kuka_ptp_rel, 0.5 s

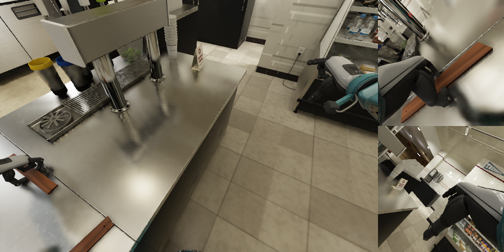R joints 26 62 -9 117 26 -45 41, 587 -381 316, 64 0 -77, 77 0 64, 72, tips 15 -12 123, 15 105 124, 6 44 75. L joints 28 50 9 36 80 -69 -83, 429 611 -4, 1 0 -100, -89 46 -1, 20, tips 17 -22 106, 17 -70 107, 6 -44 64. Torso joints 298. Base. Head 0 48. Camera 150 -1 592, 67 0 -74, 0 -100 0

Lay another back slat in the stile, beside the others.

R: PTP_REL {A1 -0.27, A2 0.13, A3 0.21, A4 0.08, A5 0.03, A6 0.12, A7 0.09}
R: GRIP(71.8)
L: PTP_REL {A1 -3.43, A2 1.01, A3 1.25, A4 5.90, A5 0.50, A6 -0.83, A7 4.05}
L: GRIP(5.2)
L: SET_thumb({thumb_x -0.9, thumb_y 0.6, thumb_z -0.4})
